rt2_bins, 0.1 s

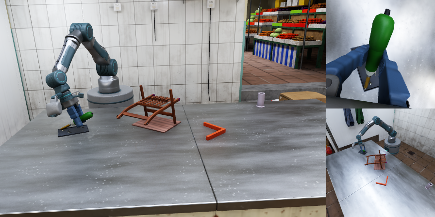R 670 -57 45, 8 35 -93, 99 -17 2, 25. Base. Camera 1924 324 534, -95 3 -32, 5 100 -3

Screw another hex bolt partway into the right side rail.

0 128 128 128 128 128 128 255 128 128 128
